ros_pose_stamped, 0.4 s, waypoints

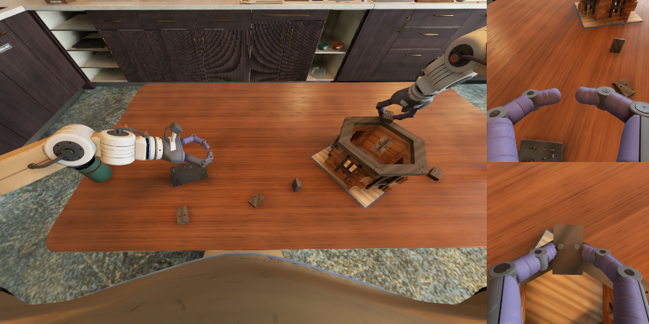R 583 -540 187, 41 -24 -88, -49 -87 1, 21, tips 0 -19 144, 0 18 145. L 421 103 178, 36 -79 -50, -91 -42 0, 14, tips 0 16 130, 0 -15 130. Base. Head 0 55. Camera 95 -1 585, 57 0 -82, 0 -100 0
right_pose: {position: {x: 0.5829, y: -0.5401, z: 0.1871}, orientation: {x: 0.938, y: -0.245, z: 0.238, w: 0.067}}
right_gripper: {position: 0.0206}
right_thumb: {thumb_x: 0.0000, thumb_y: -0.0188, thumb_z: 0.1442}
right_index: {index_x: 0.0000, index_y: 0.0184, index_z: 0.1448}
left_pose: {position: {x: 0.4213, y: 0.1034, z: 0.1781}, orientation: {x: 0.729, y: -0.468, z: 0.420, w: 0.270}}
left_gripper: {position: 0.0144}
left_thumb: {thumb_x: 0.0000, thumb_y: 0.0161, thumb_z: 0.1296}
left_index: {index_x: 0.0000, index_y: -0.0149, index_z: 0.1301}
base: {forward: 0.0000, left: 0.0000, turn_left: 0.000}
head: {pan: 0.000, tilt: 0.961}

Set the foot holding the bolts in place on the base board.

right_pose: {position: {x: 0.5829, y: -0.5401, z: 0.1811}, orientation: {x: 0.938, y: -0.245, z: 0.237, w: 0.067}}
right_gripper: {position: 0.0063}
right_thumb: {thumb_x: 0.0000, thumb_y: 0.0035, thumb_z: 0.1333}
right_index: {index_x: 0.0000, index_y: -0.0146, index_z: 0.1275}
left_pose: {position: {x: 0.4211, y: 0.1042, z: 0.1778}, orientation: {x: 0.725, y: -0.468, z: 0.424, w: 0.276}}
left_gripper: {position: 0.0143}
left_index: {index_x: 0.0000, index_y: -0.0150, index_z: 0.1301}
base: {forward: -0.0002, left: -0.0004, turn_left: 0.000}
head: {pan: 0.001, tilt: 0.961}
